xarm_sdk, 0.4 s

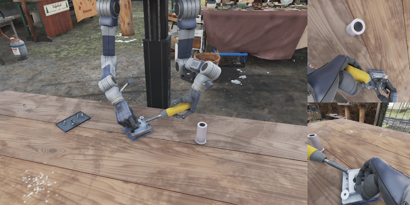R 476 57 37, -19 51 -84, 94 35 0, 0, tips 18 40 106, 19 54 107, 7 45 63, -10 43 56, -22 42 51. L 419 215 103, 31 -90 -31, -14 -37 92, 28, tips 15 -24 124, 23 -68 124, 6 -66 123, -10 -43 56, -22 -42 51. Base. Camera 1216 359 662, -81 -24 -54, -26 96 -4
right.set_servo_cartesian([476.4, 56.8, 36.6, -179.9, -33.1, 110.1])
right.set_gripper_position(0)
right.move_thumb(17.9, 39.8, 105.9)
right.move_index(18.9, 54.3, 107.2)
right.move_middle(6.5, 44.7, 63.1)
right.move_ring(-9.9, 43.1, 56.1)
right.move_little(-22.2, 41.8, 50.8)
left.set_servo_cartesian([418.8, 214.8, 103.1, 108.9, -13.9, 14.5])
left.set_gripper_position(250)
left.move_thumb(14.7, -23.8, 124.1)
left.move_index(22.8, -67.7, 124.3)
left.move_middle(5.7, -66.3, 122.9)
left.move_ring(-10.4, -43.2, 56.1)
left.move_little(-21.6, -42.0, 51.0)
base.move(0.0, 0.0, 0.0)

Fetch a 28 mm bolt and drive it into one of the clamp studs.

right.set_servo_cartesian([476.4, 56.4, 36.5, -179.9, -33.0, 110.1])
right.move_thumb(17.5, 43.8, 103.9)
right.move_index(19.9, 48.6, 103.7)
right.move_middle(6.5, 44.8, 63.1)
right.move_ring(-10.0, 43.0, 56.4)
right.move_little(-22.0, 41.8, 50.8)
left.set_servo_cartesian([419.1, 213.0, 102.7, 108.9, -13.9, 14.6])
left.set_gripper_position(120)
left.move_thumb(17.6, -50.7, 115.1)
left.move_index(20.7, -53.7, 120.3)
left.move_middle(5.7, -57.2, 119.1)
left.move_ring(-10.8, -42.7, 55.7)
left.move_little(-21.2, -42.0, 50.9)
